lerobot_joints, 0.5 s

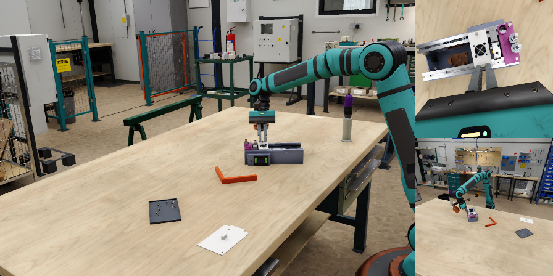R joints 22 18 93 18 90 41, 723 -198 839, -18 42 -89, 92 39 0, 10. Base. Camera 182 1325 1361, 45 -84 -30, -89 -45 -5
{"j1.pos": 22.3, "j2.pos": 17.9, "j3.pos": 92.5, "j4.pos": 17.5, "j5.pos": 89.5, "j6.pos": 41.4, "grip.pos": 9, "forward.pos": 0.0, "left.pos": 0.0, "turn_left.pos": 0.0}

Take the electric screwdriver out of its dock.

{"j1.pos": 25.5, "j2.pos": 14.6, "j3.pos": 91.2, "j4.pos": 15.7, "j5.pos": 92.2, "j6.pos": 38.7, "grip.pos": 17, "forward.pos": 0.0, "left.pos": 0.2, "turn_left.pos": 0.0}
